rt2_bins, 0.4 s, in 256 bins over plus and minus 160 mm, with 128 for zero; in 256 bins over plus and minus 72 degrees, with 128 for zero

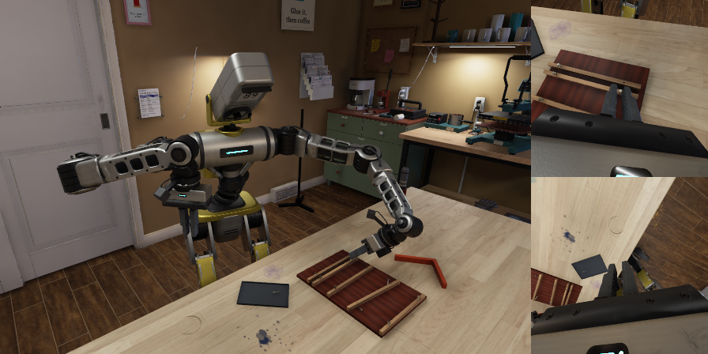R 386 -223 256, 0 0 -100, -57 -82 0, 11. L 398 303 50, -56 -41 -72, -36 90 -23, 11. Base. Camera 1121 -346 679, -85 38 -36, 41 91 0

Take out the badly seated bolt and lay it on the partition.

0 128 128 128 128 128 128 229 134 131 159 145 123 155 229 128 128 128
